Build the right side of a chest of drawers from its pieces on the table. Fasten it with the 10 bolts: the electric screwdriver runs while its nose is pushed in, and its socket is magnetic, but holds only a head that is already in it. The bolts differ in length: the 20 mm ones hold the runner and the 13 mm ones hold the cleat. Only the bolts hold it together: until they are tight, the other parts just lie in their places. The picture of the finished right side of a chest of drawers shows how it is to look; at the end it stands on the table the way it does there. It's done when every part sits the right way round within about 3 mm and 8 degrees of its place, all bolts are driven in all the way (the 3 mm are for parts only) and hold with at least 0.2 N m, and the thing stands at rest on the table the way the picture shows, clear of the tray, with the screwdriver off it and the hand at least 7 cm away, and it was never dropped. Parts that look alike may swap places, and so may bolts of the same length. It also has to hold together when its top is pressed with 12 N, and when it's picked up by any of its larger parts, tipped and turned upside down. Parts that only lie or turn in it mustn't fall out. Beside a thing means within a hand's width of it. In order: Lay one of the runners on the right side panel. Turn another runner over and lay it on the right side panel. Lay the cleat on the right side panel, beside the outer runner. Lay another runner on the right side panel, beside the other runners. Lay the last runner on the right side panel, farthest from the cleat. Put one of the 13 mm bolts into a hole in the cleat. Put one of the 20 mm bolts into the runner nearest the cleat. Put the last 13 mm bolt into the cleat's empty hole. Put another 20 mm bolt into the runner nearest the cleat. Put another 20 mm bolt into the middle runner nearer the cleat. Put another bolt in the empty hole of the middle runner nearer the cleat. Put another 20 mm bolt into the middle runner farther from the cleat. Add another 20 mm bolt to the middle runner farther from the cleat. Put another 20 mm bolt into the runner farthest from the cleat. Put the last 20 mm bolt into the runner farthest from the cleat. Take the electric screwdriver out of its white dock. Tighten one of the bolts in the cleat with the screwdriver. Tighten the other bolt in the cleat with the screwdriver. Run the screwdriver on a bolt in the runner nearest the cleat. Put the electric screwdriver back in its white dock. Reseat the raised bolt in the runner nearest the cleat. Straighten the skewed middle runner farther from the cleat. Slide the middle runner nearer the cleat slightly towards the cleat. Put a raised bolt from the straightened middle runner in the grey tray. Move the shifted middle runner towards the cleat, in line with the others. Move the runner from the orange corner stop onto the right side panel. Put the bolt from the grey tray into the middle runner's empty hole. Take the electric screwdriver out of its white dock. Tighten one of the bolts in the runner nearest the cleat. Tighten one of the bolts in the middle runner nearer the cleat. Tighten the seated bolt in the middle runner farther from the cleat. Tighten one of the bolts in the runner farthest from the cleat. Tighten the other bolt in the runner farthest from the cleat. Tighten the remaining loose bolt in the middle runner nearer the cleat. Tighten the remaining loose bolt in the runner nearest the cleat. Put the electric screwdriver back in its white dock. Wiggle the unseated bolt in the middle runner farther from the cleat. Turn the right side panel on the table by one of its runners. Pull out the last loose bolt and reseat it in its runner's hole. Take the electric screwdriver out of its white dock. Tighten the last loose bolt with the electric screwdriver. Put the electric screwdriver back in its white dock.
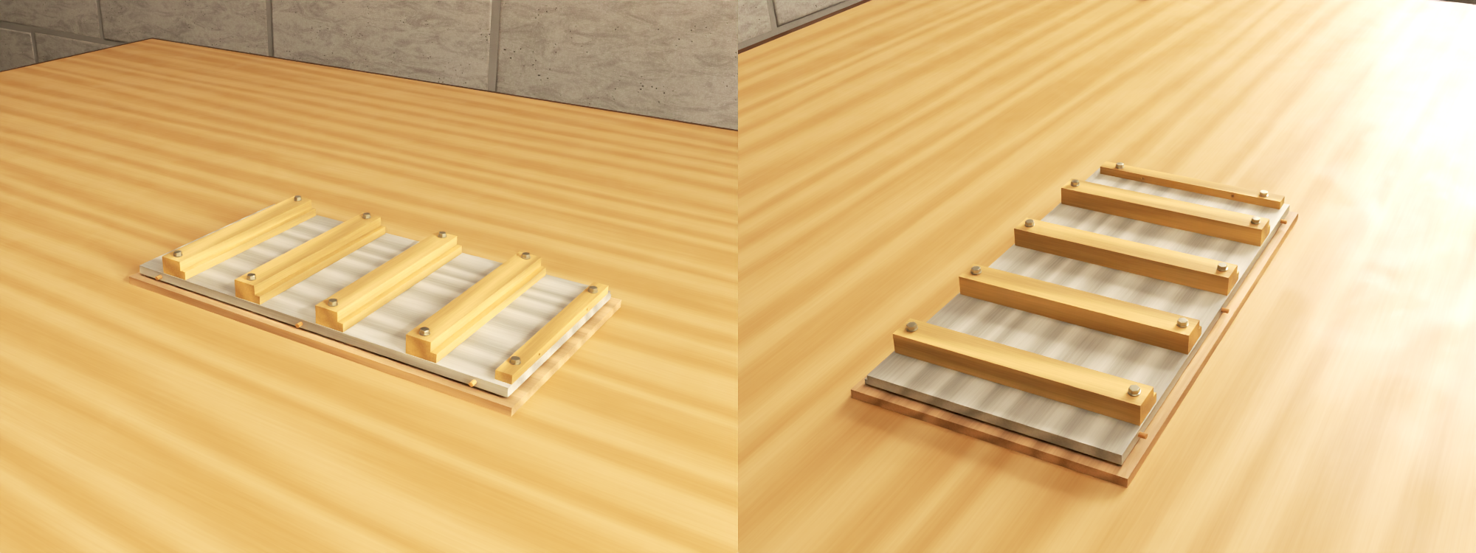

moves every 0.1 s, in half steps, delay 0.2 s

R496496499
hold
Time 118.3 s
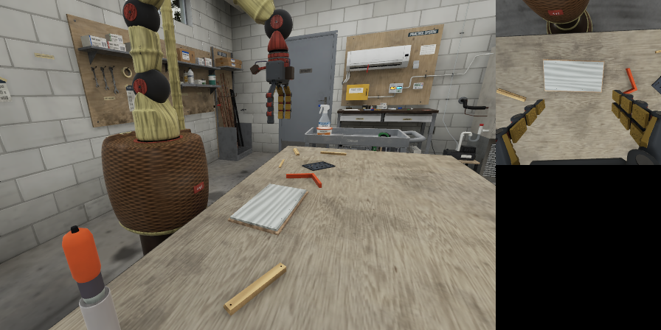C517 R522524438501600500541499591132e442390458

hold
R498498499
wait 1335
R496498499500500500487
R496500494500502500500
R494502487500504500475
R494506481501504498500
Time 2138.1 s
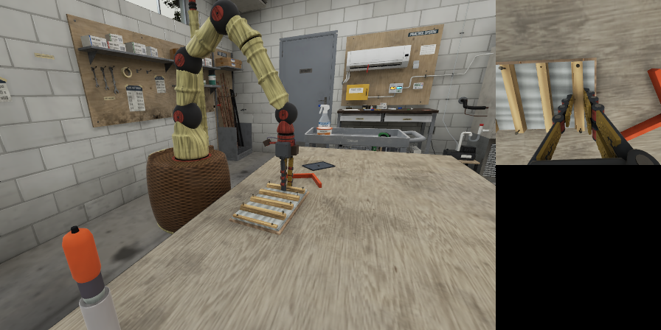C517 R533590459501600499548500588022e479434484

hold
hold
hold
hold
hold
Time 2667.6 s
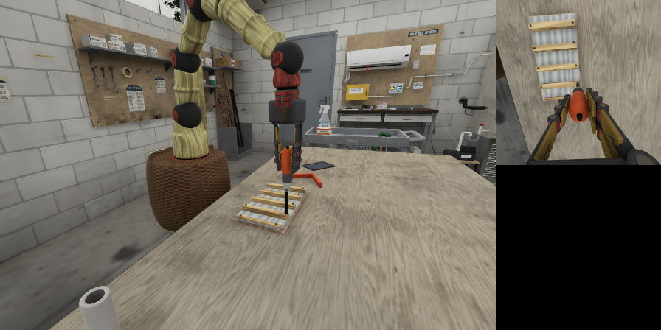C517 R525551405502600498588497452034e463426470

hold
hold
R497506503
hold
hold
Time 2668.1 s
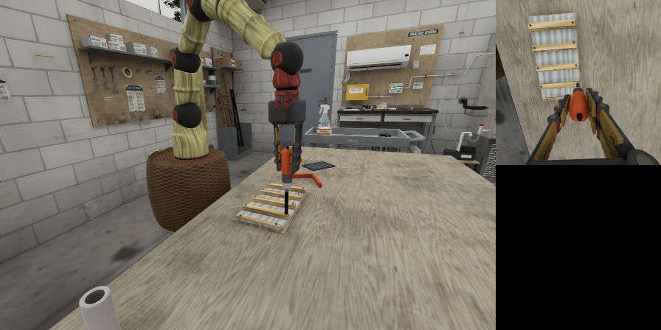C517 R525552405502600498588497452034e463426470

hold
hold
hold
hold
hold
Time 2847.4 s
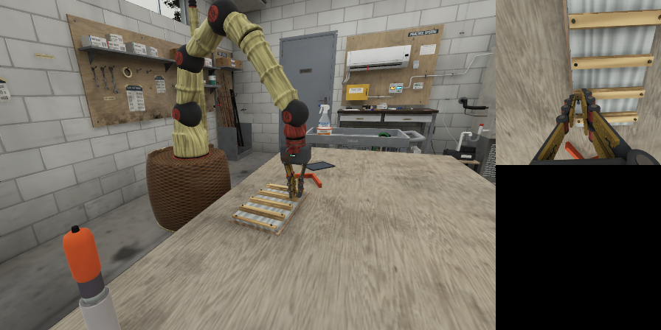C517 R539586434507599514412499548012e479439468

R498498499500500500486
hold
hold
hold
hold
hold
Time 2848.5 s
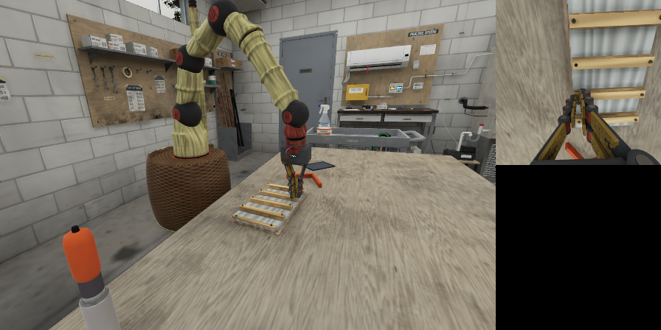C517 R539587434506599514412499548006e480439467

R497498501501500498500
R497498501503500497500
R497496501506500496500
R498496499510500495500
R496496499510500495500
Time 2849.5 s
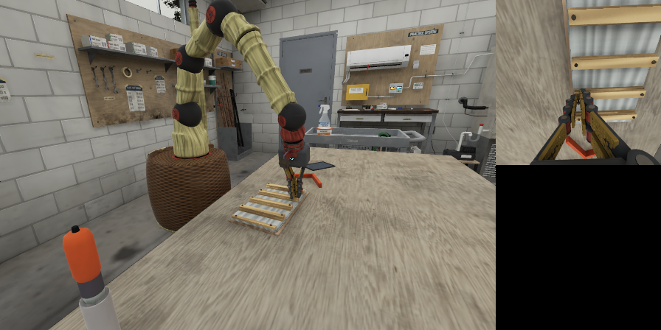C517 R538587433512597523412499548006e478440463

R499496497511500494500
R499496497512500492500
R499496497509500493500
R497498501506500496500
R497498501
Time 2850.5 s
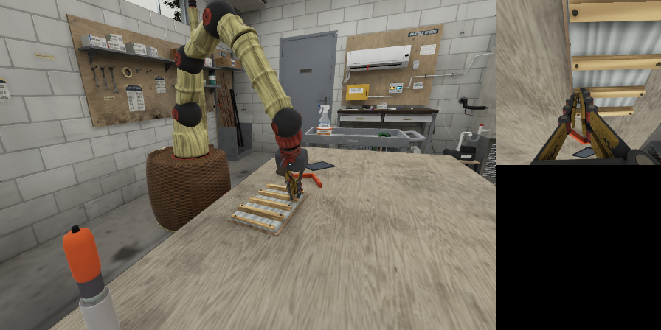C517 R538587432519592535412500548006e477443458

hold
hold
hold
hold
hold
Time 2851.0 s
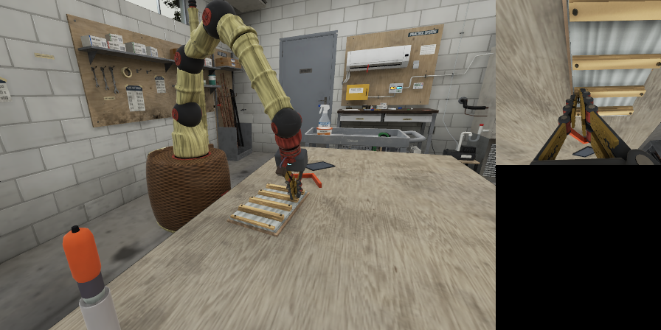C517 R538586432519592535412500548006e477443458

hold
hold
hold
hold
hold
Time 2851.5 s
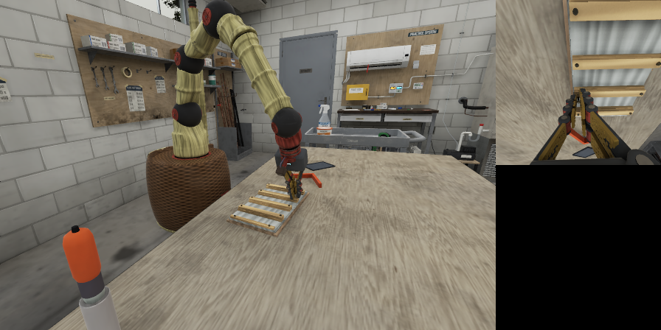C517 R538586432518592534412500548006e477443458

hold
R497500503501500498500
R497500501501500498514
R497500501500500500506
R499500502
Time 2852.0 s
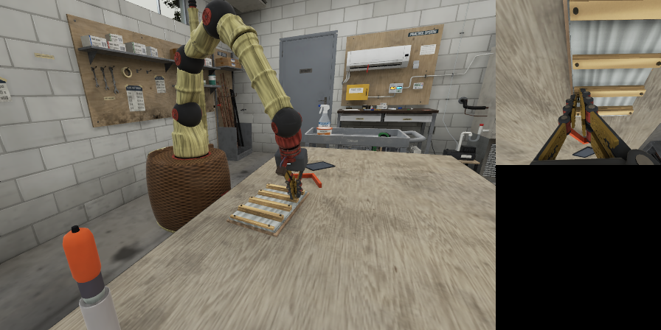C517 R538586432519592535412500548006e477443458

hold
hold
R499500504
hold
R499498504
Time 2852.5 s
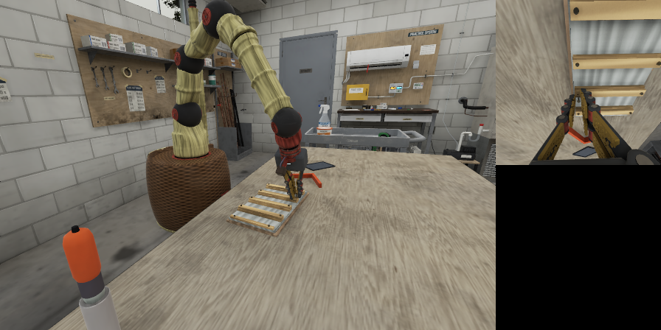C517 R538586432519592535412500548012e477443458

hold
hold
hold
hold
hold
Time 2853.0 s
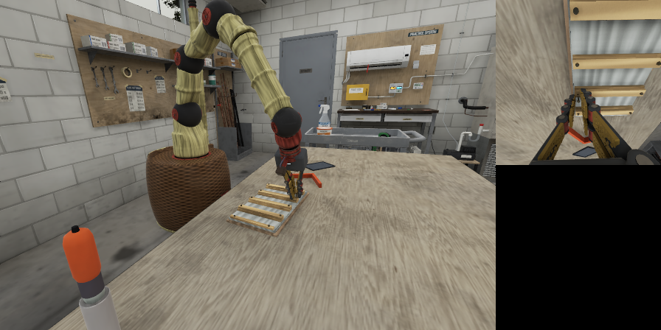C517 R538586432519592535412500548012e477443458

hold
hold
hold
hold
hold
hold
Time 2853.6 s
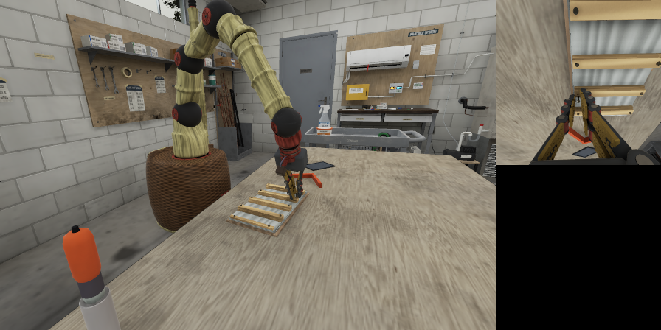C517 R538586432519592535412500548012e477443458

hold
hold
hold
hold
hold
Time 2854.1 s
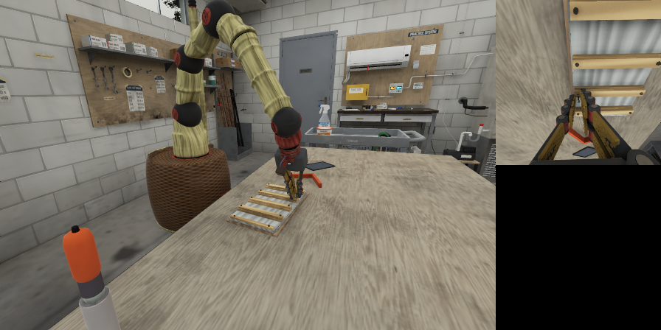C517 R538586432519592535412500548012e477443458

hold
hold
hold
hold
hold
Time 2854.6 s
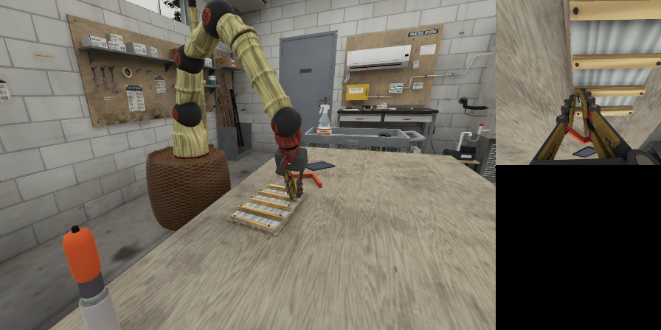C517 R538586432519592535412500548012e477443458

hold
hold
hold
hold
hold
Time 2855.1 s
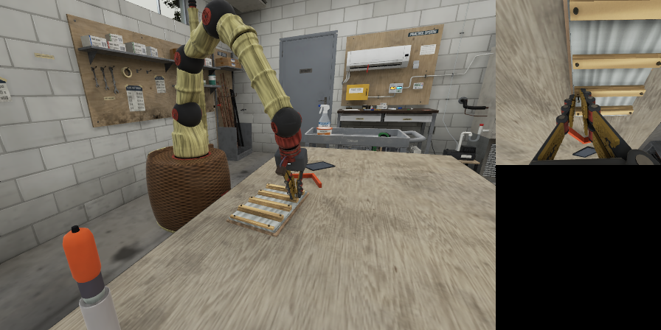C517 R538586432519592535412500548012e477443458

hold
hold
hold
hold
hold
hold
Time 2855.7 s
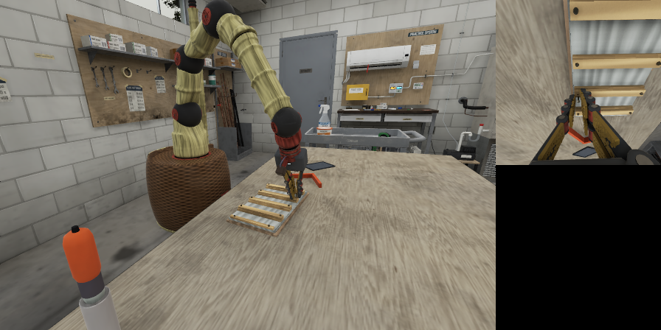C517 R538586432519592535412500548012e477443458

hold
hold
hold
hold
hold
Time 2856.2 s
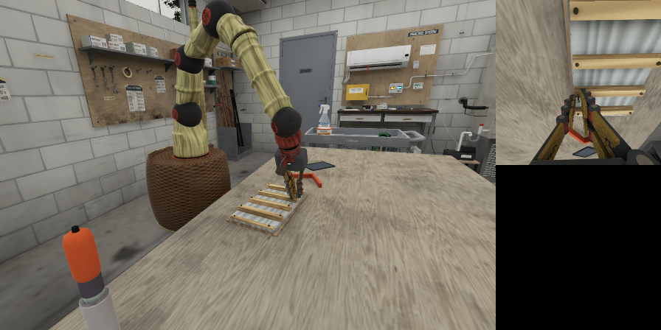C517 R538586432519592535412500548012e477443458

hold
hold
hold
hold
hold
hold
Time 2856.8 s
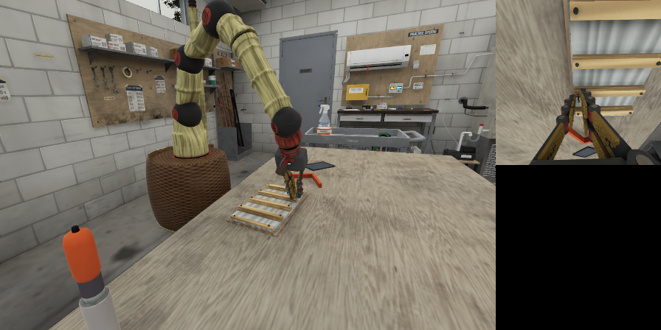C517 R538586432519592535412500548012e477443458

hold
hold
hold
hold
hold
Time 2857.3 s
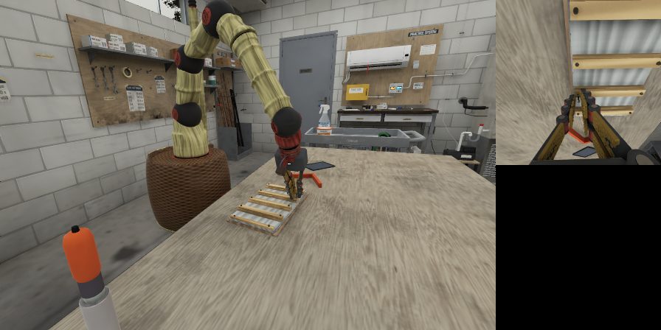C517 R538586432519592535412500548012e477443458

hold
hold
hold
hold
hold
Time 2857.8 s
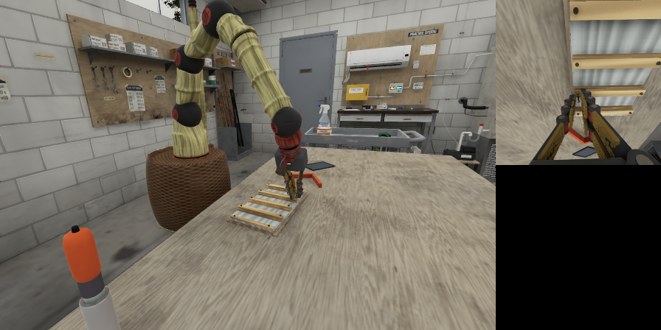C517 R538586432519592535412500548012e477443458

hold
hold
hold
hold
hold
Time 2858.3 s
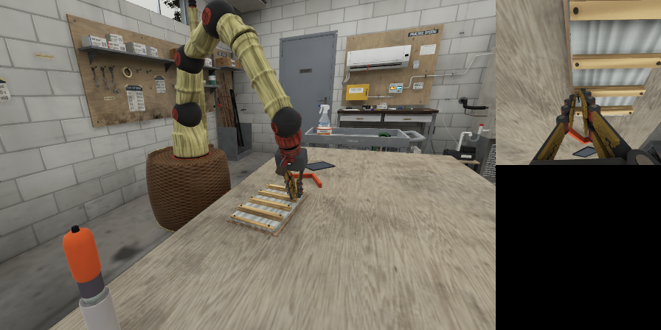C517 R538586432519592535412500548012e477443458

hold
hold
hold
hold
hold
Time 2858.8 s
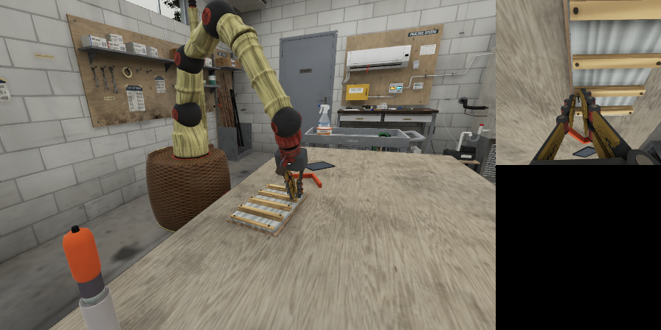C517 R538586432519592535412500548012e477443458

hold
hold
hold
hold
hold
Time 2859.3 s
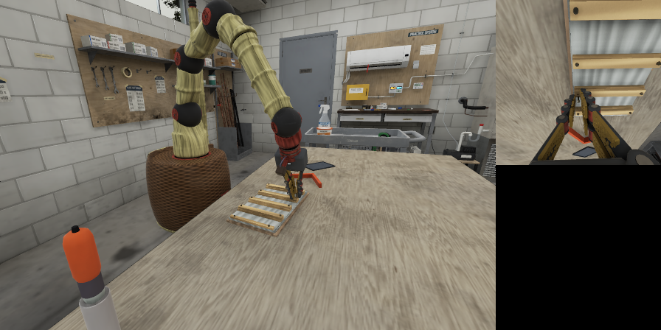C517 R538586432519592535412500548012e477443458

hold
hold
hold
hold
hold
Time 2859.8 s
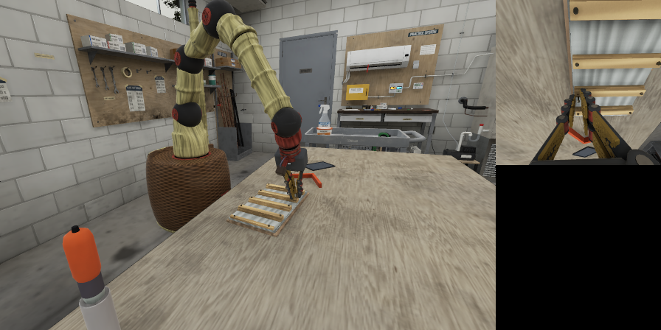C517 R538586432519592535412500548012e477443458

hold
hold
hold
hold
hold
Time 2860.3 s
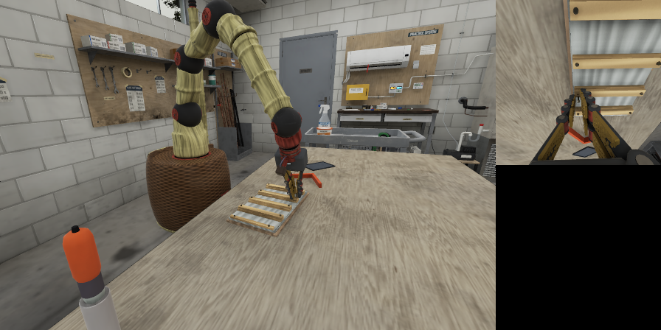C517 R538586432519592535412500548012e477443458

hold
hold
hold
hold
hold
hold
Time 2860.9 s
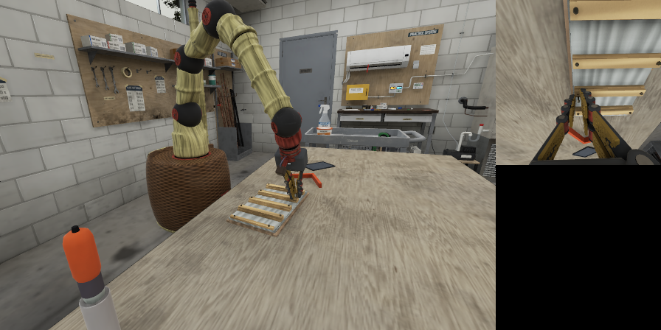C517 R538586432519592535412500548012e477443458

hold
hold
hold
hold
hold
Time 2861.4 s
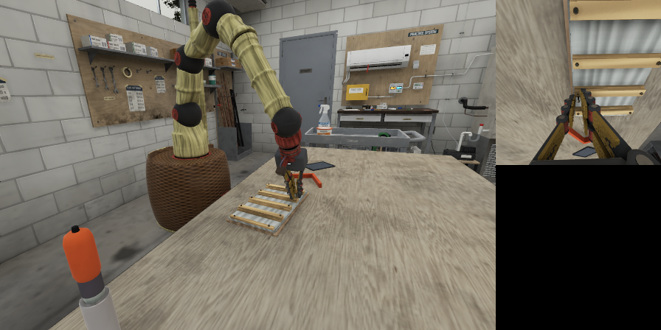C517 R538586432519592535412500548012e477443458

hold
hold
hold
hold
hold
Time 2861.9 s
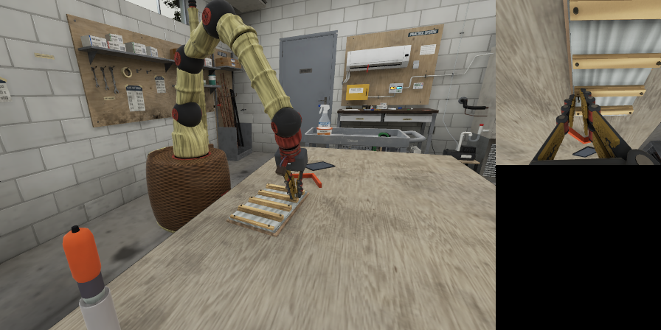C517 R538586432519592535412500548012e477443458

hold
hold
hold
hold
hold
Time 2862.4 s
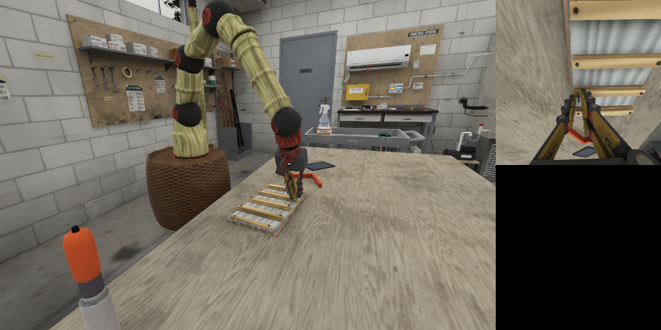C517 R538586432519592535412500548012e477443458

hold
hold
hold
hold
hold
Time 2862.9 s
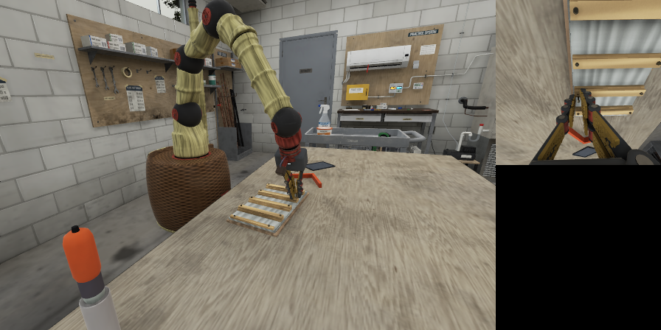C517 R538586432519592535412500548012e477443458

hold
hold
hold
hold
hold
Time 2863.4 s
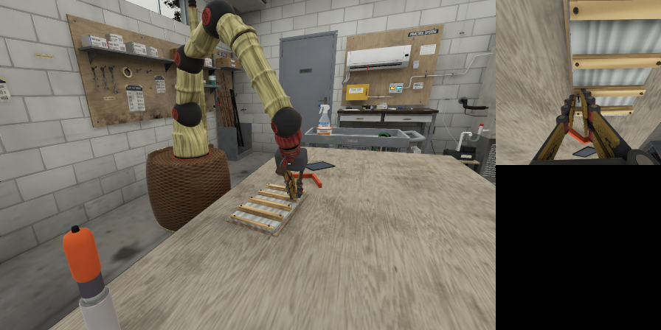C517 R538586432519592535412500548012e477443458

hold
hold
hold
hold
hold
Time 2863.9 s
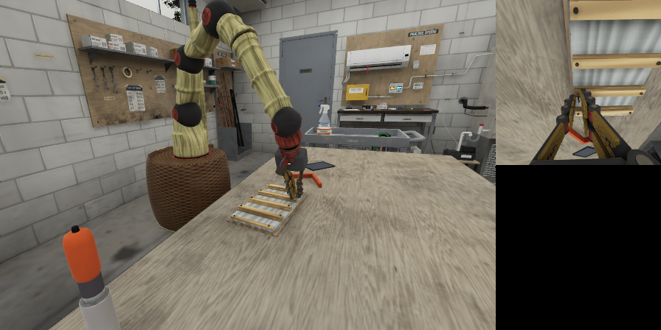C517 R538586432519592535412500548012e477443458

hold
hold
hold
hold
hold
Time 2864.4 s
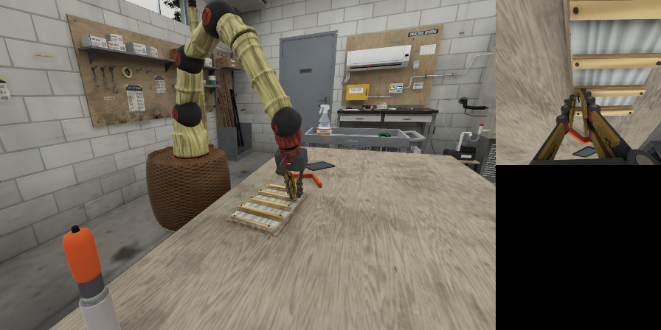C517 R538586432519592535412500548012e477443458

hold
hold
hold
hold
hold
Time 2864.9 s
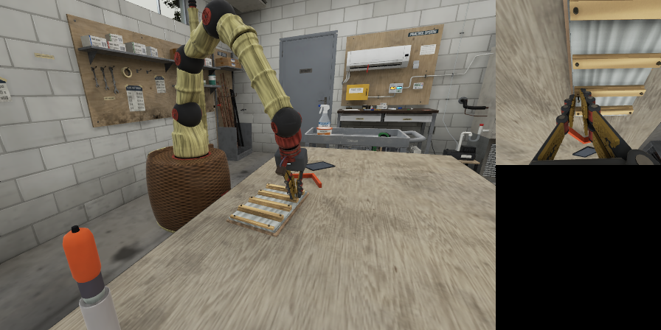C517 R538586432519592535412500548012e477443458

hold
hold
hold
hold
hold
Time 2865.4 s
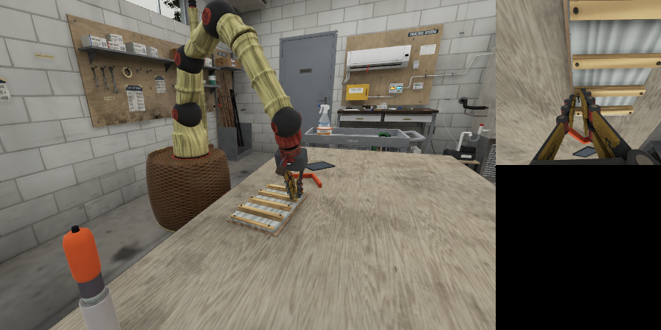C517 R538586432519592535412500548012e477443458

hold
hold
hold
hold
hold
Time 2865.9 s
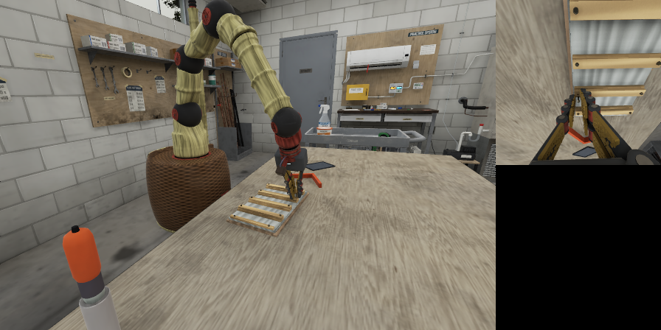C517 R538586432519592535412500548012e477443458

hold
hold
hold
hold
hold
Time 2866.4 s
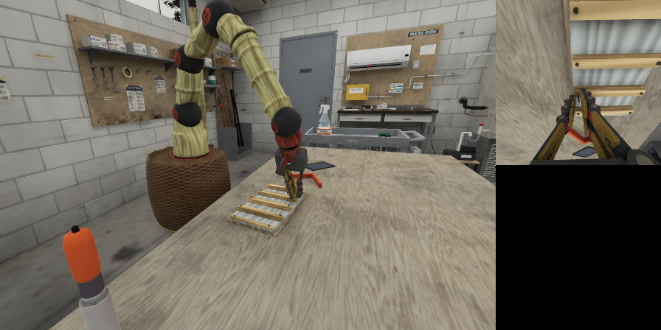C517 R538586432519592535412500548012e477443458

hold
hold
hold
hold
hold
hold
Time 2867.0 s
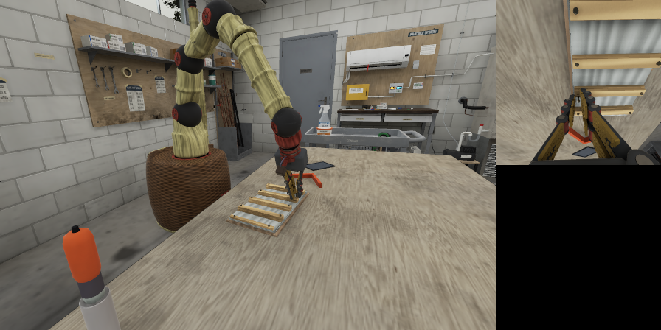C517 R538586432519592535412500548012e477443458

hold
hold
hold
hold
hold
hold
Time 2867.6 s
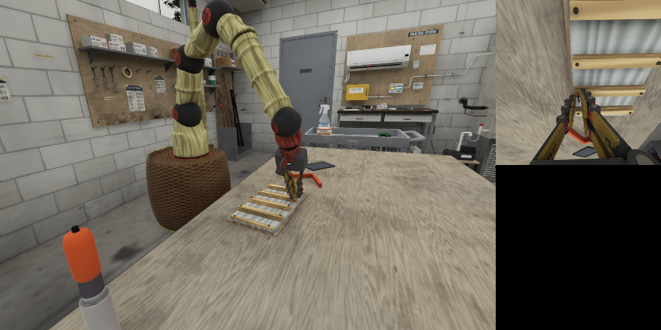C517 R538586432519592535412500548012e477443458

hold
hold
hold
hold
hold
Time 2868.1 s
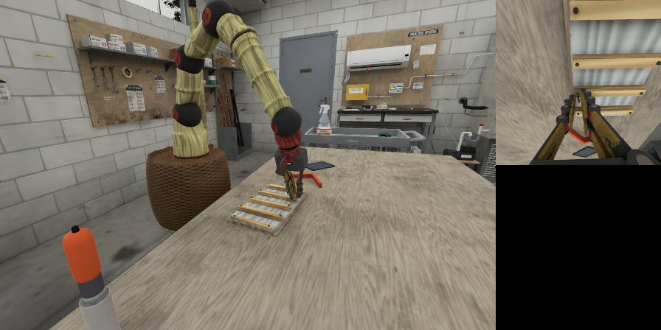C517 R538586432519592535412500548012e477443458

hold
hold
hold
hold
hold
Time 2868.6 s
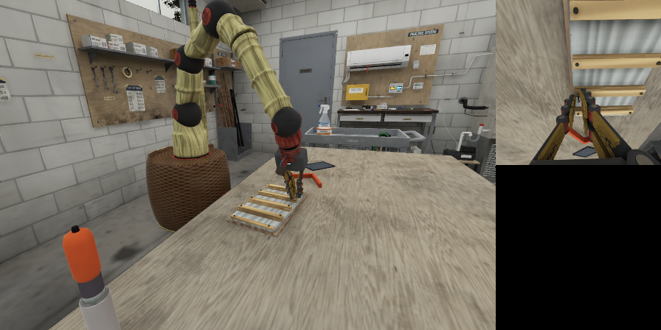C517 R538586432519592535412500548012e477443458

hold
hold
R499498502500500500504
hold
hold
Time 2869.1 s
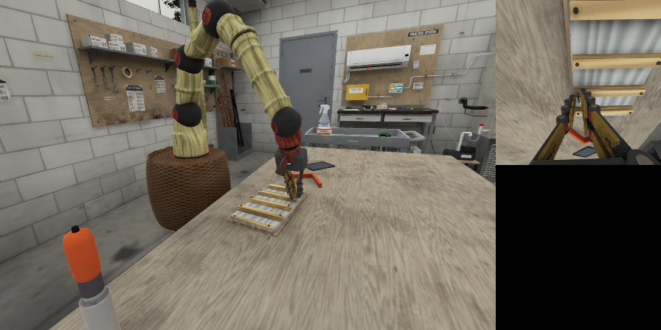C517 R538586432519592535412500548012e477443458

R499496504495502502500
R497494503490502505496
R497494501484504509500
R498494499481504512500
R500496500478504513506
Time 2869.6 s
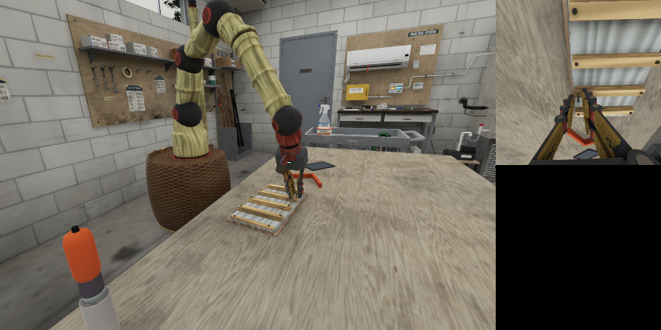C517 R538586432517593531413500548016e477442460

R499498502475502514500
R499498502475502514500
R501496503476500512500
R501498503481500512500
R499500502486500508500
